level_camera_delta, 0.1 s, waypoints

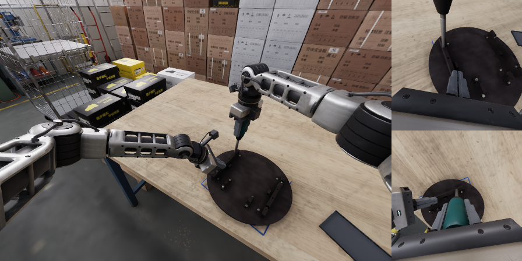R 169 371 442, 0 100 1, 79 0 61, 36. L 100 483 371, 68 70 21, 29 0 -96, 0. Base. Head 11 40. Camera 541, 0 64 77, 100 0 0

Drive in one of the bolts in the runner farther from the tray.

R501495501500500501490 L500496500499500502505 B500500500
